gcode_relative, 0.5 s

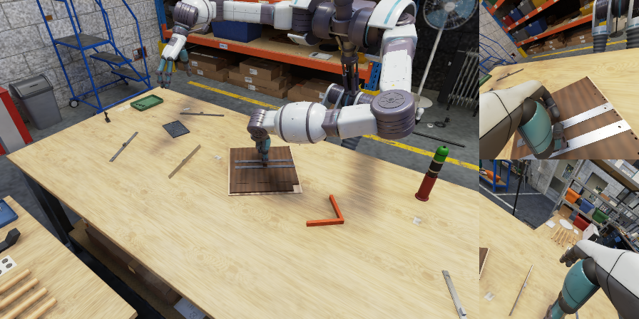R 689 -389 357, 0 0 -100, 98 17 0, 119, tips 21 -13 152, 30 130 154, 6 130 154. L 532 -41 38, 0 13 -99, 62 78 10, 5, tips 24 -40 133, 27 -76 135, 9 -55 92. Base. Camera 1368 659 844, -56 -57 -60, -70 71 -3

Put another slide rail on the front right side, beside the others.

T2 G91 G1 X11.8 Y67.1 Z31.3 A0.1 B0.2 C21.3 S10.1
T2 M100 (thumb) 0.0 4.1 0.2
T2 M100 (index) -0.5 -3.0 0.0
